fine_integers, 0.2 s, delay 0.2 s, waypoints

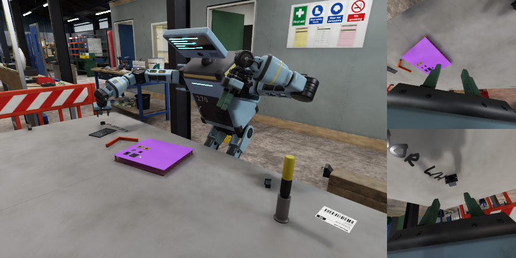R 525 -648 77, -22 -60 -77, 94 -34 0, 58. L 422 359 293, 36 -22 -91, 52 86 0, 49. Base. Camera 1199 979 523, -66 -68 -32, -72 70 0
52485,-64813,7723,21553,15159,-7831,5848,42226,35883,29310,7301,26221,-1630,4913,0,0,0

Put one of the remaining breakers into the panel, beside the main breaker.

53182,-63768,5715,21592,15107,-7839,4848,42219,35898,29321,7396,26149,-1582,4913,-7,8,0
